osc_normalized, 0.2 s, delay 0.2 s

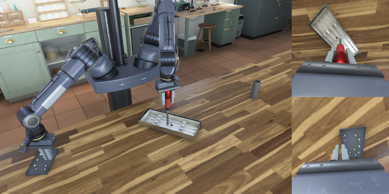R 448 -549 59, -4 3 -100, -48 -88 0, 8. L 496 33 168, -1 1 -100, -16 -99 0, 35. Base. Camera 1233 -435 742, -76 37 -53, 46 89 -6

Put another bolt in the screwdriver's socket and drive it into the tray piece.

[-0.031, -0.090, -0.070, -0.007, -0.002, -0.098, 0.84, 0.000, 0.000, 0.000, 0.000, 0.000, 0.000, 0.54, 0.000, 0.000, 0.000]
